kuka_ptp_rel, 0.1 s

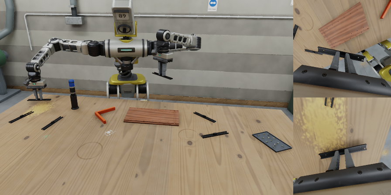R joints 77 110 -96 98 -89 71 -10, 232 -587 39, 0 0 -100, -3 -100 0, 17. L joints 107 46 -86 100 -75 103 2, 431 201 254, 0 0 -100, -81 -58 0, 17. Torso joints 330. Base. Camera 1599 9 623, -91 8 -40, 9 100 1

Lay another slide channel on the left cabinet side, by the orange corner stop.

R: PTP_REL {A1 -0.14, A2 1.15, A3 2.08, A4 3.94, A5 -0.38, A6 1.73, A7 2.70}
R: GRIP(0.0)
L: GRIP(0.0)
